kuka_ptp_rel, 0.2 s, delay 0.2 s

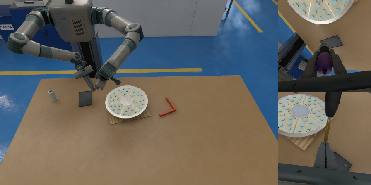R joints 98 1 -122 116 32 -58 -77, 548 164 112, 52 43 -74, 64 -77 0, 2. L joints 100 37 -108 70 134 -93 -73, 625 230 239, -43 -37 -82, 90 -29 -33, 35. Torso joints 687. Base. Camera 1496 468 1109, -67 2 -74, 3 100 0

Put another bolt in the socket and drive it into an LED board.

R: PTP_REL {A1 0.08, A2 0.05, A3 0.03, A4 0.05, A5 0.06, A6 0.02, A7 -0.02}
R: GRIP(3.5)
L: GRIP(0.0)
